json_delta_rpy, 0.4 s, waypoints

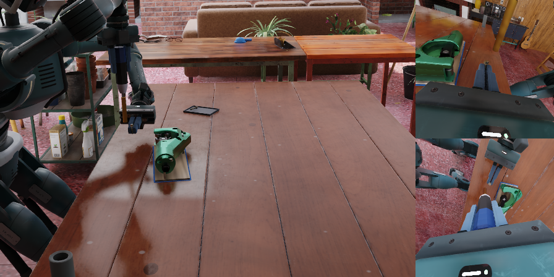R 330 -3 260, 0 0 -100, 84 54 0, 31. L 347 25 60, -4 -98 -19, -100 4 0, 4. Base. Camera 631 -1541 591, -3 94 -34, 100 2 -2

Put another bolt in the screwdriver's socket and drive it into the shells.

{"right": {"position": {"x": -0.1, "y": -0.1, "z": 1.1}, "grip": 0.00}, "left": {"position": {"x": -15.1, "y": -16.7, "z": -0.7}, "rotation": {"roll": -3.2, "pitch": 0.2, "yaw": -7.7}, "grip": 0.00}, "base": {"forward": 0.1, "left": 0.1, "turn_left": 0.0}}
